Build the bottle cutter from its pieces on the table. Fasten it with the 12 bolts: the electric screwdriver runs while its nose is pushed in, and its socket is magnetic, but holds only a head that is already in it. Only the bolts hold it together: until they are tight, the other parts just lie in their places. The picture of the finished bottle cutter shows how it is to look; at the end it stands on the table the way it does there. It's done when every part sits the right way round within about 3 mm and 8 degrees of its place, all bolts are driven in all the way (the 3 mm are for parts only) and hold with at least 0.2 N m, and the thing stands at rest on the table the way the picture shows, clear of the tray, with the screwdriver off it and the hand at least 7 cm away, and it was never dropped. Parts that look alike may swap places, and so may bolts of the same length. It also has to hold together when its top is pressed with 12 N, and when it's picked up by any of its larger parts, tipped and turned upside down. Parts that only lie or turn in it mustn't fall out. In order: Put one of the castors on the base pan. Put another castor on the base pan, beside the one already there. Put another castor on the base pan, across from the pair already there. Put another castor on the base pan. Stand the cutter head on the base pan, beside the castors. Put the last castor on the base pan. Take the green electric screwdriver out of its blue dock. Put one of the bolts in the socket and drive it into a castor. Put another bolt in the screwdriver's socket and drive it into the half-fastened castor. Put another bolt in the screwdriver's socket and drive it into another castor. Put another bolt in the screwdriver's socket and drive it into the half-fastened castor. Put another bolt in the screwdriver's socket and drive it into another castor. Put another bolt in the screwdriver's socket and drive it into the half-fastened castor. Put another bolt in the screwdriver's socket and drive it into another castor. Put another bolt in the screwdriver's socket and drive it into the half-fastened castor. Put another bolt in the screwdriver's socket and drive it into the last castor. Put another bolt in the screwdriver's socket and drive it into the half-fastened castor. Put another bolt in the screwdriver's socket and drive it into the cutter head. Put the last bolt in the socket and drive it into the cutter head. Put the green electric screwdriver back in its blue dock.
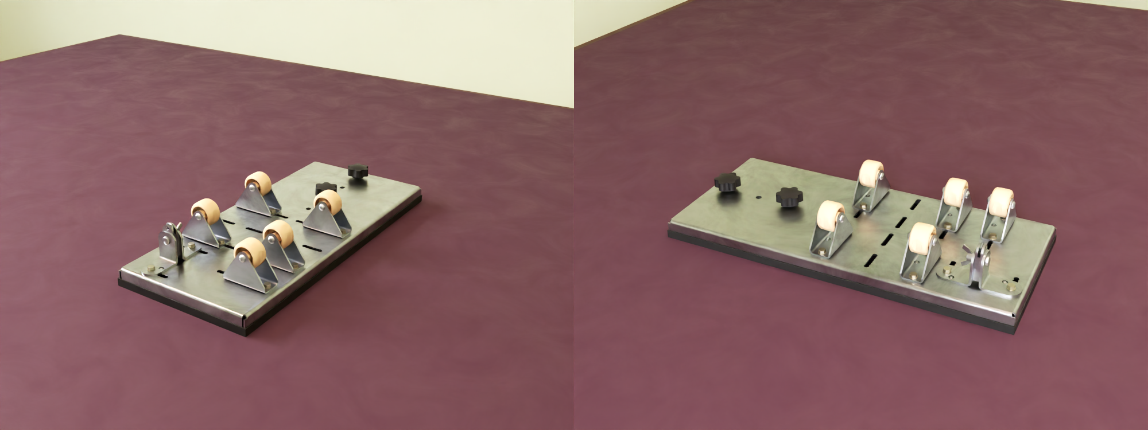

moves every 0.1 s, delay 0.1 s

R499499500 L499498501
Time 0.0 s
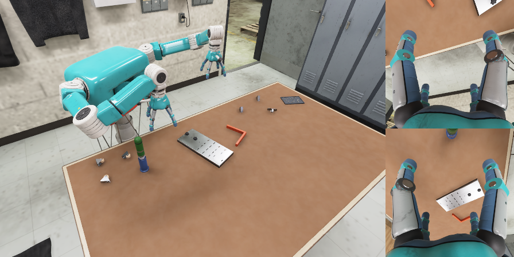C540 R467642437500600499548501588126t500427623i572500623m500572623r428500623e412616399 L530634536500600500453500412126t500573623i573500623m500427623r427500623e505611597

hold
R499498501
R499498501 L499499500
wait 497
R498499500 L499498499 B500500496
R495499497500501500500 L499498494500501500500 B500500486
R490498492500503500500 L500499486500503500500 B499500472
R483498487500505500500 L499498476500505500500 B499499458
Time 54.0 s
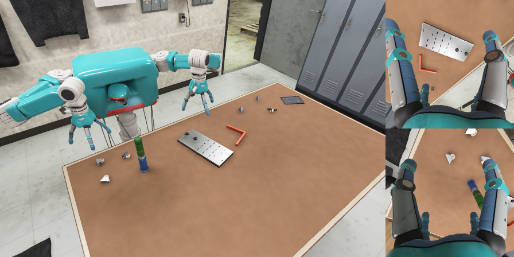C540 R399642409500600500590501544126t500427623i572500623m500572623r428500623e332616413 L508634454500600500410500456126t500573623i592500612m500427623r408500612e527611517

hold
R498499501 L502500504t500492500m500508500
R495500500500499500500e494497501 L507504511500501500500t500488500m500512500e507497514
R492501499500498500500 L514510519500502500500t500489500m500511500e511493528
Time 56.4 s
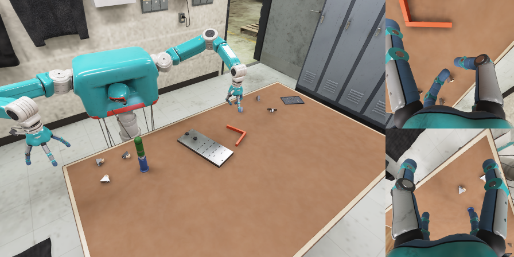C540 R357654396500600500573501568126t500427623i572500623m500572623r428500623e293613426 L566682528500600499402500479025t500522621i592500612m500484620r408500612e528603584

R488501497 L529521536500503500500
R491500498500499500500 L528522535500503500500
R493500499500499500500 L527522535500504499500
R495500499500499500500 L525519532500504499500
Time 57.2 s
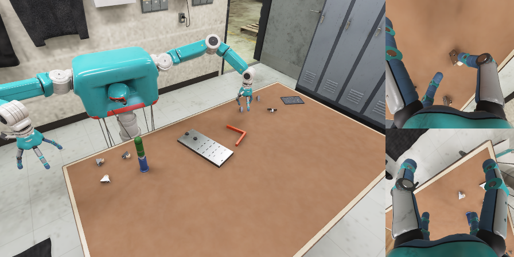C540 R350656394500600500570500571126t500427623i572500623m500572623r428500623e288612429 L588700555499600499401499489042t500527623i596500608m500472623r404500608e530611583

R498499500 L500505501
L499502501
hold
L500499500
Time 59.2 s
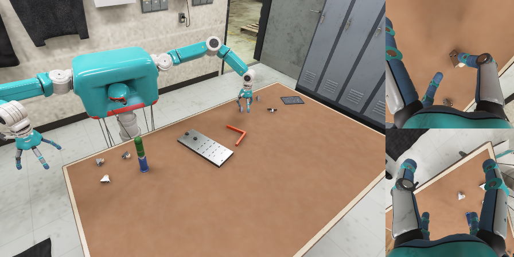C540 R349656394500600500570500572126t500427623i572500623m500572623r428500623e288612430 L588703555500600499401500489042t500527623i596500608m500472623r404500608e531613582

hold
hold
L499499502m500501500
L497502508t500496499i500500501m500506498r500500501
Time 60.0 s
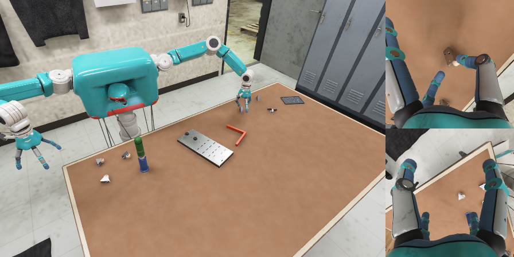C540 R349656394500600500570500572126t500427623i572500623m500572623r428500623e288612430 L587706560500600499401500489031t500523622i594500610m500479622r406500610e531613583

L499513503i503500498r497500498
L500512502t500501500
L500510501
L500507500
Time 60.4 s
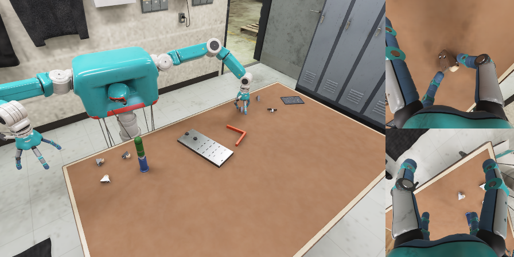C540 R349656394500600500570500572126t500427623i572500623m500572623r428500623e288612430 L587712561500600499401500489037t500525623i597500608m500475623r403500608e532616582

L499503500
L499501501
L500499501
hold
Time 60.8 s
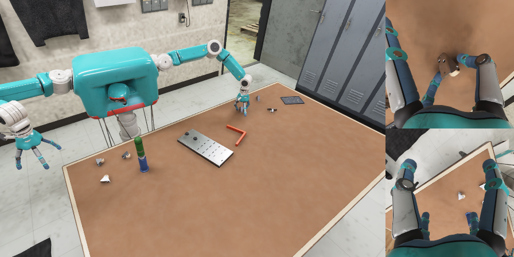C540 R349656394500600500570500572126t500427623i572500623m500572623r428500623e288612430 L586715561500600499401500489037t500526623i597500608m500475623r403500608e532618582

Lt500497500m500503500
Lt500495500m500505500
Lt500495500
Lt500495500m500505500
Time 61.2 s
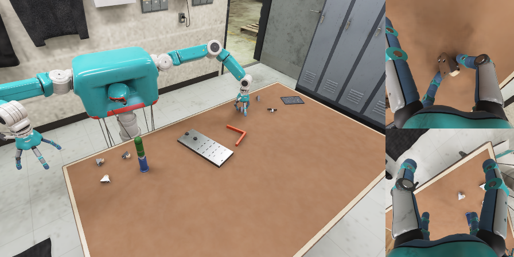C540 R349656394500600500570500572126t500427623i572500623m500572623r428500623e288612430 L587715561500600499401500489033t500523623i597500608m500477623r403500608e532618582

Lt500495500m500505500
Lt500495500m500505500
Lt500495500m500505500
Lt500495500m500505500
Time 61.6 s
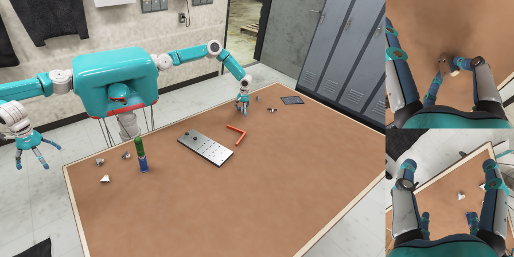C540 R349656394500600500570500572126t500427623i572500623m500572623r428500623e288612430 L587715561500600499401500489022t500517623i597500608m500482623r403500608e532618582

Lt500499500m500505500
Lt500498499m500503499
Lt500494497i498500502m500507496r502500502
Li496500504r504500504
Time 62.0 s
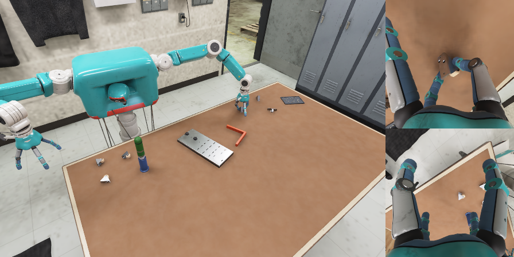C540 R349656394500600500570500572126t500427623i572500623m500572623r428500623e288612430 L587715561500600499401500489017t500516624i597500608m500485624r403500608e532618582

Lt500493497i494500505m500507496r506500505
Lm500507497
Li496500503r504500503
Li496500503r504500503
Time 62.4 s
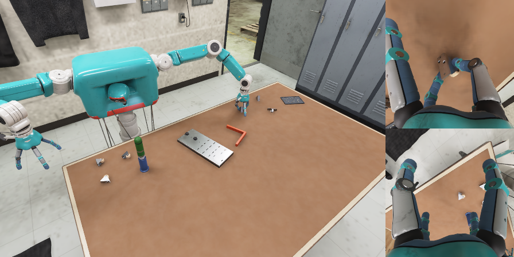C540 R349656394500600500570500572126t500427623i572500623m500572623r428500623e288612430 L587715561500600499401500489016t500514623i591500613m500485623r408500613e532618582

Li496500503m500508497r504500503
Lr504500503
hold
Lr501500501
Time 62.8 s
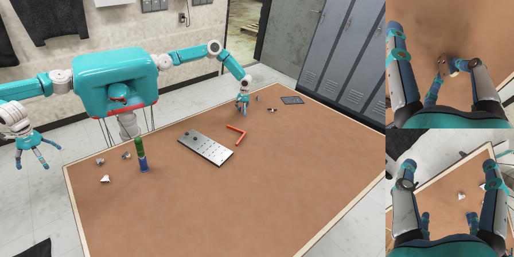C540 R349656394500600500570500572126t500427623i572500623m500572623r428500623e288612430 L587715561500600499401500489016t500514623i587500616m500485623r413500616e532618582

hold
Lr499500499
Lr498500498
hold
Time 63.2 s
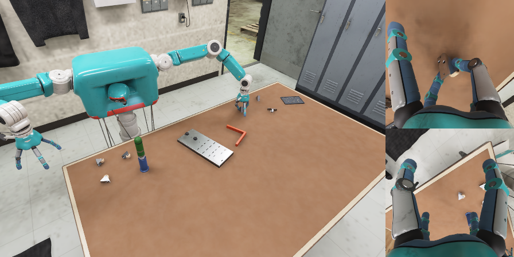C540 R349656394500600500570500572126t500427623i572500623m500572623r428500623e288612430 L587715561500600499401500489016t500514623i587500616m500485623r413500616e532618582

hold
L499494500
L499486499
L496484492500504500500
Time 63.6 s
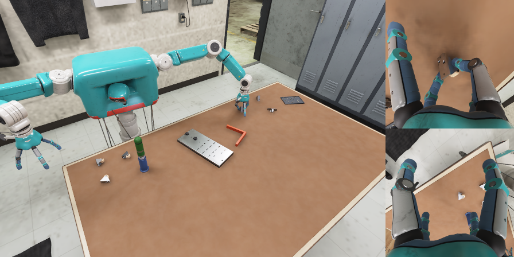C540 R349656394500600500570500572126t500427623i572500623m500572623r428500623e288612430 L586714561500600499401500489016t500514623i587500616m500485623r415500618e532618582

L492488482500510500500
L487494470500515500500
L483496461500519500500t500495498
L480497457500522500500
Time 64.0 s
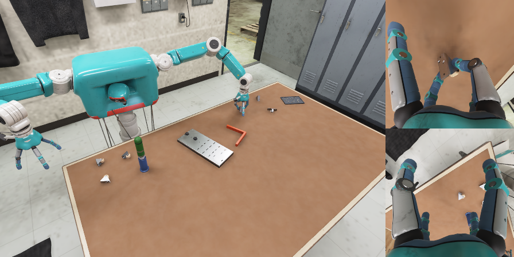C540 R349656394500600500570500572126t500427623i572500623m500572623r428500623e288612430 L583710554500600499400500502016t500514623i587500616m500485623r415500618e531614582

L480498456500523500500
L481498457500522500500
L481497458500521500500e505504486
L483497464500519500500
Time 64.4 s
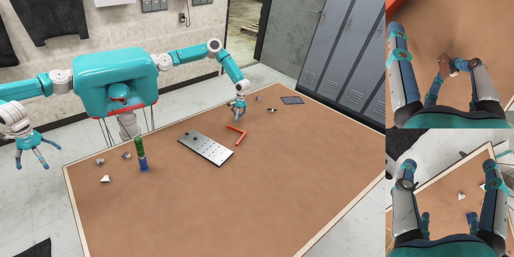C540 R349656394500600500570500572126t500427623i572500623m500572623r428500623e288612430 L575710535500600500406500535016t500514624i587500616m500485623r415500618e533616579

L488498472500515500500
L492502482500509500500
L497504492499504500500
L499504498
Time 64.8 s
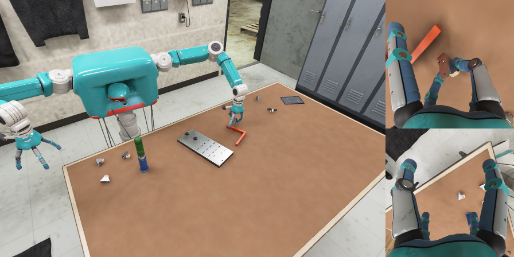C540 R349656394500600500570500572126t500427623i572500623m500572623r428500623e287612430 L569710522500600500416500555016t500514624i587500616m500485623r415500618e535618573

L500503500
L500502500
L500500501
hold
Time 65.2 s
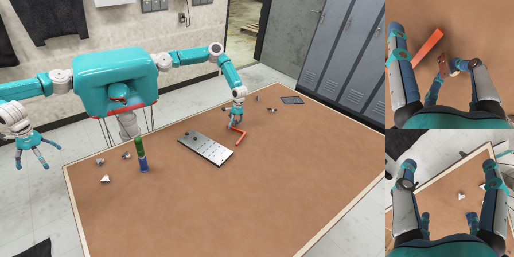C540 R349656394500600500570500572126t500427623i572500623m500572623r428500623e287612430 L569712521500600499417500556016t500514624i587500616m500485623r415500618e535620573

hold
hold
Lt500494497
hold
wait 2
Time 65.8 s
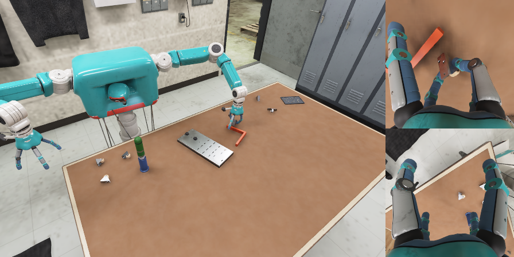C540 R349656394500600500570500572126t500427623i572500623m500572623r428500623e287612430 L569712522500600499417500555015t500514623i587500616m500485623r415500618e535620573

hold
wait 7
L498499498
L495500493
L493500490
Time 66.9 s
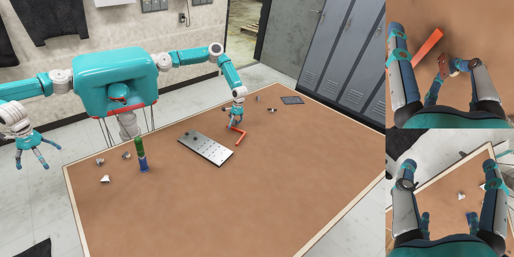C540 R349656394500600500570500572126t500427623i572500623m500572623r428500623e287612430 L569712521500600499417500555015t500514623i587500616m500485623r415500618e535620573

L493499491
L495498493t500495498
L497496495
L497494497m500508496
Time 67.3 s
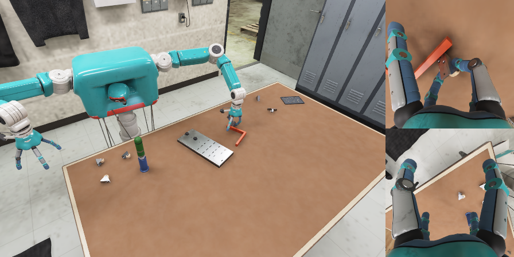C540 R349656394500600500570500572126t500427623i572500623m500572623r428500623e287612430 L567713517500600499417500555015t500514623i587500616m500485623r415500618e535621571

L497493497
L497493497
L497493496
L497493496
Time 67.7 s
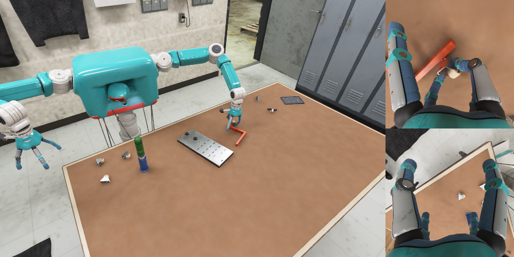C540 R349656394500600500570500572126t500427623i572500623m500572623r428500623e287612430 L566711516500600499417500555015t500514624i587500616m500486623r415500618e535620571

L496494495m500507497
L496496495502500499500
L496497495504500498500
L496498494506500496500
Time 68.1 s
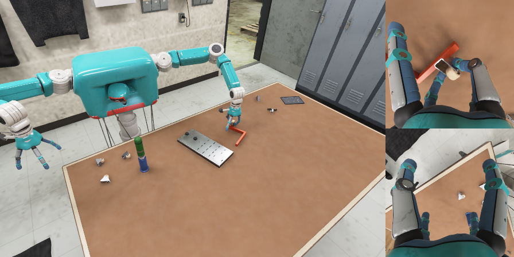C540 R349656394500600500570500572126t500427623i572500623m500572623r428500623e287612430 L564709514500600500417500555015t500514624i587500616m500486623r415500618e536620570

L495498494507500495500
L495499494507500495500
L496500495507500495500t500494497
L496500495507500496500
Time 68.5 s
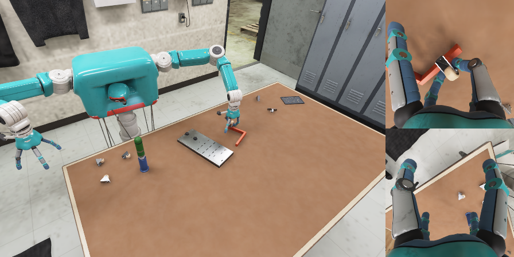C540 R349656394500600500570500572126t500427623i572500623m500572623r428500623e287612430 L562709511507599510417500556015t500514624i587500616m500486623r415500617e536622566

L497501496504500497500
L498500497502500498500
hold
L499495500
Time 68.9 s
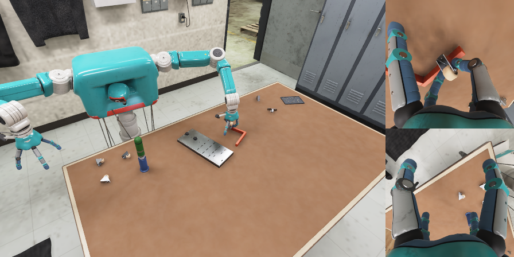C540 R349656394500600500570500572126t500427623i572500623m500572623r428500623e287612430 L561710509512598517417500556015t500514623i587500616m500486623r415500617e537624562

L499488500
L499479500500501500500
L497471498500502500500
L491471492499503500500
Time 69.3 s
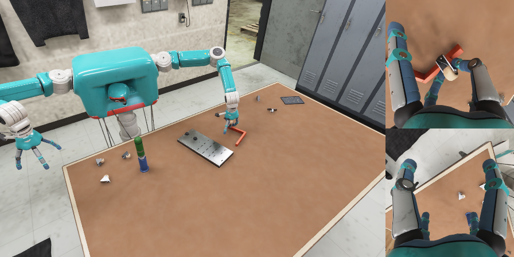C540 R349656394500600500570500572126t500427623i572500623m500572623r428500623e287612430 L561705509512598518417500556015t500514623i587500616m500486623r415500617e537622563

L479481481500503500500
L468490471500503500500
L463496466500503500500
L462497466500503500500e501506471
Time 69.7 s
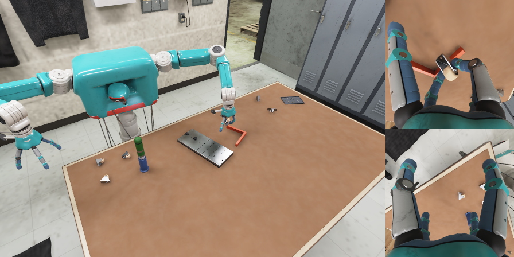C540 R349656394500600500570500572126t500427623i572500623m500572623r428500623e287612430 L553697501513598516420500560015t500514623i587500616m500486623r415500617e537620560

L461498466500503500500
L461498466500503500500
R500500501 L460499466500503500500
L461498465499503500500
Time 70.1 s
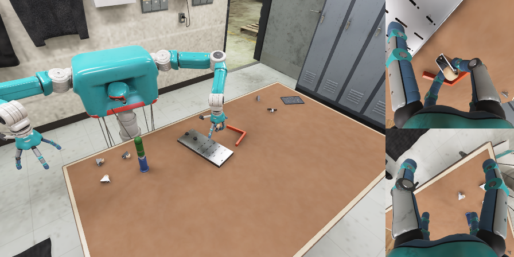C540 R349656394500600500570500572126t500427623i572500623m500572623r428500623e287611430 L536697486513598516423500563015t500514623i587500616m500486623r415500617e537624547

L460498465499503500500
L461499466500503500500
L464501468500503500500
L470506474e488507467
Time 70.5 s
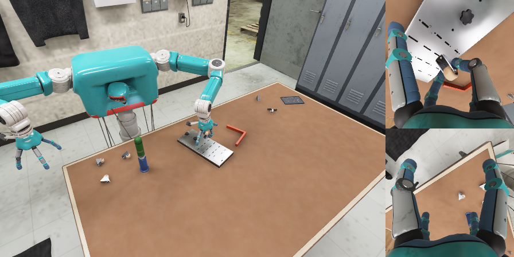C540 R350656394500600500570500572126t500427623i572500623m500572623r428500623e287611430 L519697471514598515425501567015t500514623i587500616m500486623r415500617e534629530

L483515486499502500500
L494520496
L499516500
L499510501
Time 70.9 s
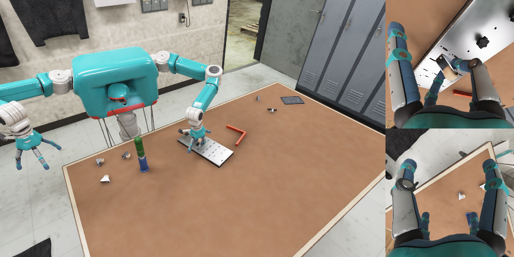C540 R350656394500600500570500572126t500427623i572500623m500572623r428500623e288612430 L511703464515598514427501569015t500514623i587500616m500486623r415500617e530633521

L499505501
L500503501
hold
hold
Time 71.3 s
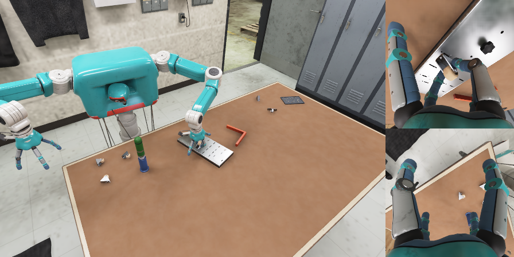C540 R350656394500600500570500572126t500427623i572500623m500572623r428500623e288612430 L511707464515598514427501569015t500514623i587500616m500486623r415500617e530635521

hold
hold
hold
hold
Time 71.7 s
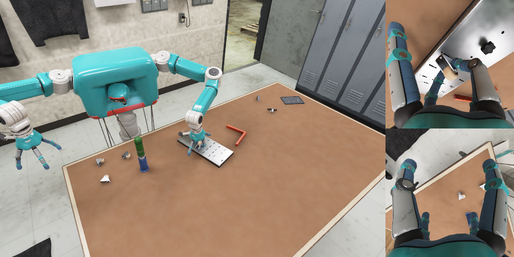C540 R350656394500600500570500572126t500427623i572500623m500572623r428500623e288612430 L511708464515598514428501569015t500514623i587500616m500486623r414500617e530635521

hold
hold
hold
hold
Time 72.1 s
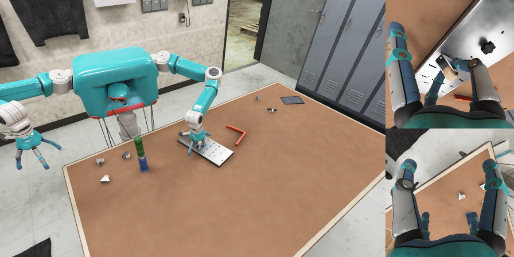C540 R350656394500600500570500572126t500427623i572500623m500572623r428500623e288612430 L511707464515598514428501569015t500514623i587500616m500486623r414500617e530635521

hold
hold
hold
L499500500503499497500
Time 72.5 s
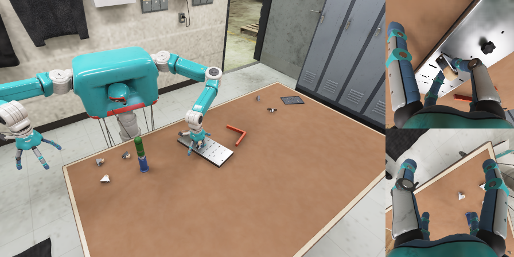C540 R350656394500600500570500572126t500427623i572500623m500572623r428500623e288612430 L511707464515598514427501569015t500514623i587500616m500486623r414500617e530635521

L497503501507497494500
L496504500507497494500
L497503501
L499502501501500499500
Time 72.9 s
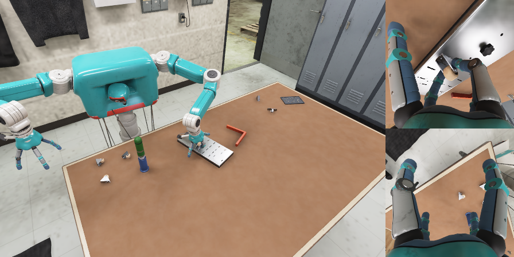C540 R350656394500600500570500572126t500427623i572500623m500572623r428500623e288612430 L510709464520596522425501567015t500514623i587500616m500486623r414500617e527636516

L499501501
L499501501
hold
hold
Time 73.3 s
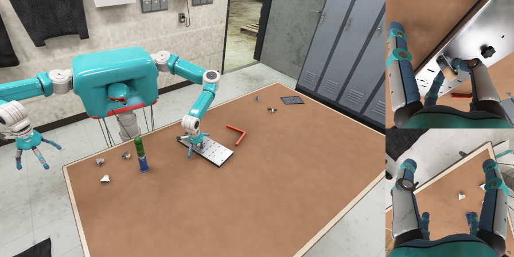C540 R350656394500600500570500572126t500427623i572500623m500572623r428500623e288612430 L510710464521595523425501567015t500514623i587500616m500486623r414500617e526637515

L500499501t500495498
hold
hold
hold
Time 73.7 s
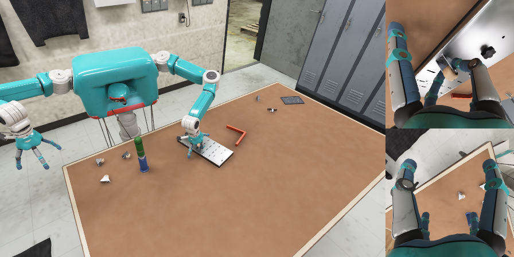C540 R350656394500600500570500572126t500427623i572500623m500572623r428500623e288612430 L510710464521595522425501567015t500514623i587500616m500486623r414500617e526637515

hold
hold
hold
hold
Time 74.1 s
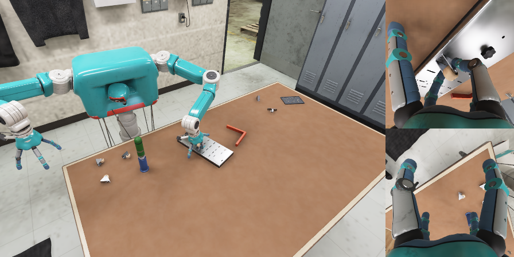C540 R350656394500600500570500572126t500427623i572500623m500572623r428500623e288612430 L510710464521595522425501567015t500514623i587500616m500486623r414500617e526637515

hold
hold
hold
Lt500497499m500505498r499500499
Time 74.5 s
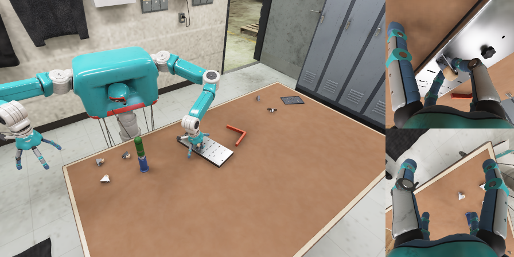C540 R350656394500600500570500572126t500427623i572500623m500572623r428500623e288612430 L510710464521595522425501567015t500514623i587500616m500486623r414500617e526637515

Lt500499500m500501500r499500500
Lt500501500m500499500
Lt500503500m500497500r499500499
Lt500504500m500496500
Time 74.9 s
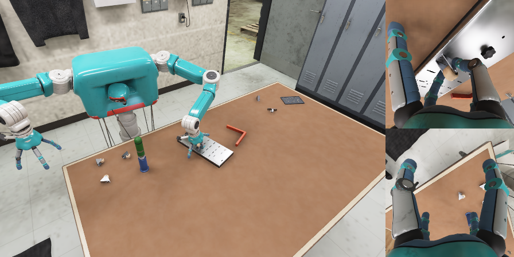C540 R350656394500600500570500572126t500427623i572500623m500572623r428500623e288612430 L510711464521595523425501567017t500515624i587500616m500485624r414500617e526637515

Lt500506500i502500499m500494500r499500499
Lt500511500i505500496m500489500r494500496
Li507500495r492500494
Li506500495r492500494
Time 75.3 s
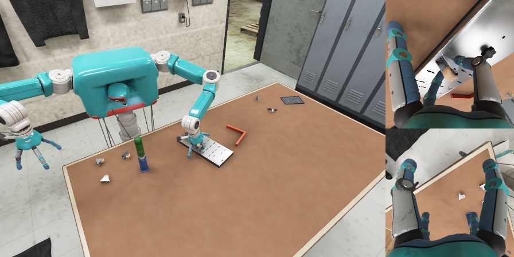C540 R350656394500600500570500572126t500427623i572500623m500572623r428500623e288612430 L510711464521595523425501567029t500522624i588500615m500479624r413500616e526637515

Li505500495
Li504500497r497500497
hold
L500495500
